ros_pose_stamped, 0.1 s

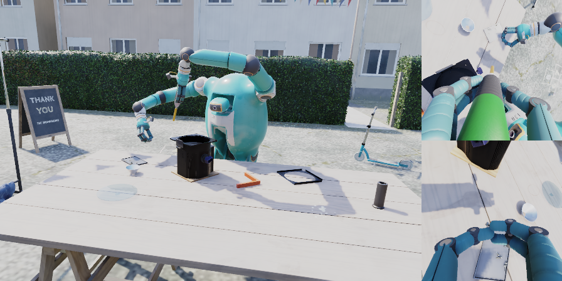R 465 -274 120, 20 59 -79, 92 17 36, 0, tips 0 -5 128, 12 5 129, -12 5 129. L 448 -33 400, -13 -38 -91, -58 -72 38, 26, tips 0 21 144, 12 -23 146, -12 -22 146. Base. Camera 1515 1065 587, -75 -61 -26, -64 77 3
right_pose: {position: {x: 0.4646, y: -0.2745, z: 0.1198}, orientation: {x: -0.563, y: -0.759, z: -0.312, w: 0.100}}
right_gripper: {position: 0.0000}
right_thumb: {thumb_x: 0.0000, thumb_y: -0.0051, thumb_z: 0.1279}
right_index: {index_x: 0.0115, index_y: 0.0053, index_z: 0.1292}
right_middle: {middle_x: -0.0115, middle_y: 0.0053, middle_z: 0.1293}
left_pose: {position: {x: 0.4477, y: -0.0327, z: 0.4003}, orientation: {x: 0.927, y: -0.312, z: 0.001, w: 0.207}}
left_gripper: {position: 0.0260}
left_thumb: {thumb_x: 0.0000, thumb_y: 0.0207, thumb_z: 0.1443}
left_index: {index_x: 0.0115, index_y: -0.0229, index_z: 0.1460}
left_middle: {middle_x: -0.0115, middle_y: -0.0220, middle_z: 0.1461}
base: {forward: 0.0000, left: 0.0000, turn_left: 0.000}

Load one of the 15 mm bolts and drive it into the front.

right_pose: {position: {x: 0.4494, y: -0.2470, z: 0.1411}, orientation: {x: -0.670, y: -0.621, z: -0.358, w: 0.194}}
right_gripper: {position: 0.0001}
right_thumb: {thumb_x: 0.0000, thumb_y: -0.0042, thumb_z: 0.1275}
right_index: {index_x: 0.0115, index_y: 0.0046, index_z: 0.1290}
right_middle: {middle_x: -0.0115, middle_y: 0.0045, middle_z: 0.1290}
left_pose: {position: {x: 0.4476, y: -0.0325, z: 0.4015}, orientation: {x: 0.927, y: -0.312, z: 0.001, w: 0.206}}
left_gripper: {position: 0.0113}
left_thumb: {thumb_x: 0.0000, thumb_y: 0.0014, thumb_z: 0.1360}
left_index: {index_x: 0.0115, index_y: -0.0054, index_z: 0.1399}
left_middle: {middle_x: -0.0115, middle_y: -0.0057, middle_z: 0.1404}
base: {forward: -0.0001, left: 0.0001, turn_left: 0.000}
